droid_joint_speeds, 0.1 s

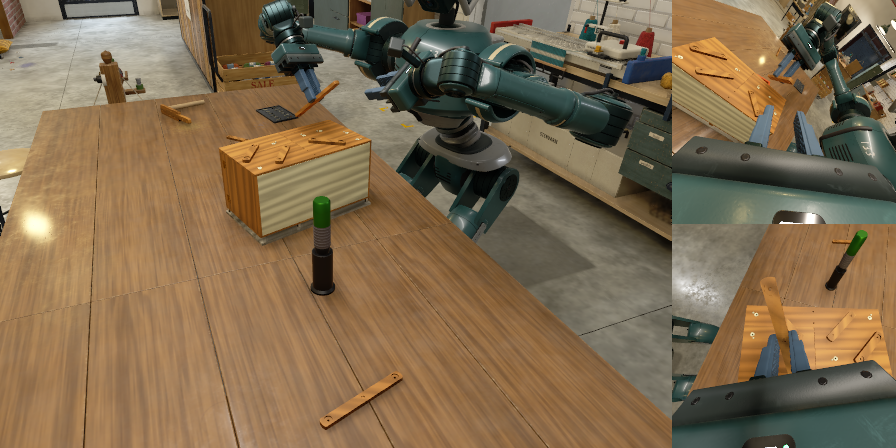R joints 103 36 -81 99 -58 66 -41, 443 0 1022, 0 68 -73, 97 19 17, 15. L joints 100 71 -80 100 -23 70 -31, 424 192 1085, 1 -94 -34, -87 -17 47, 30. Torso joints 257. Base. Camera 1064 917 1373, -51 -68 -53, -80 60 0

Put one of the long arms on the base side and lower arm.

[0.34, -0.62, -0.25, -0.25, -0.36, 0.70, -0.32, 1.00, -0.11, 0.22, 0.04, -0.10, 0.06, 0.27, -0.19, 0.73, 0.000, 0.000, 0.000, 0.00]
